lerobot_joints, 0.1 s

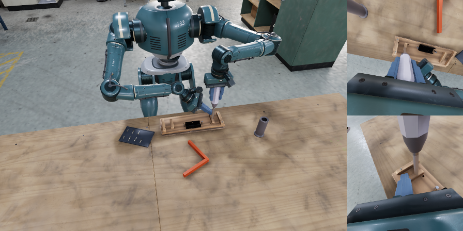R joints 62 15 -97 107 -155 40 46, 377 164 54, 32 75 -58, 92 -39 0, 0. L joints 86 45 -79 113 -89 99 68, 412 166 178, 0 0 -100, 0 -100 0, 29. Torso joints 336. Base. Camera 1138 -128 819, -70 10 -70, 16 99 -2
{"right_j1.pos": 62.5, "right_j2.pos": 15.2, "right_j3.pos": -96.6, "right_j4.pos": 106.9, "right_j5.pos": -155.3, "right_j6.pos": 39.9, "right_j7.pos": 45.8, "right_grip.pos": 0, "left_j1.pos": 85.9, "left_j2.pos": 44.9, "left_j3.pos": -78.5, "left_j4.pos": 113.0, "left_j5.pos": -89.0, "left_j6.pos": 98.8, "left_j7.pos": 67.9, "left_grip.pos": 27, "t1.pos": 335.8, "forward.pos": 0.0, "left.pos": 0.0, "turn_left.pos": 0.0}

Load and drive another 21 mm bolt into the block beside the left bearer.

{"right_j1.pos": 62.6, "right_j2.pos": 15.1, "right_j3.pos": -96.7, "right_j4.pos": 106.7, "right_j5.pos": -155.0, "right_j6.pos": 39.8, "right_j7.pos": 45.8, "right_grip.pos": 0, "left_j1.pos": 85.4, "left_j2.pos": 44.8, "left_j3.pos": -78.9, "left_j4.pos": 112.8, "left_j5.pos": -89.4, "left_j6.pos": 98.6, "left_j7.pos": 67.6, "left_grip.pos": 0, "t1.pos": 335.5, "forward.pos": 0.0, "left.pos": -0.1, "turn_left.pos": 0.0}
